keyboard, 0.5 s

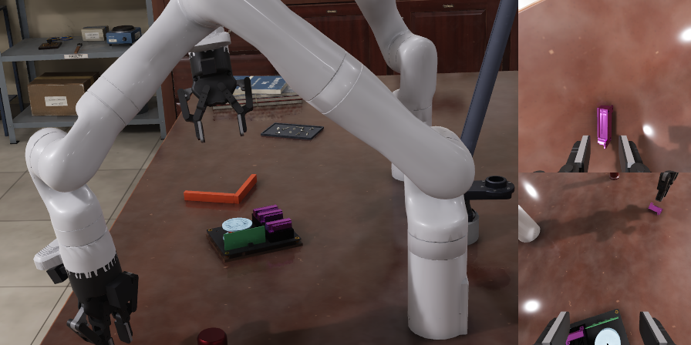R -103 500 1508, 11 85 -51, -99 10 -5, 66. L -262 689 1122, 10 98 15, 56 -18 81, 28. Camera 1524, -2 36 93, 100 7 0

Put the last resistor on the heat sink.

L> d4 f39 w6
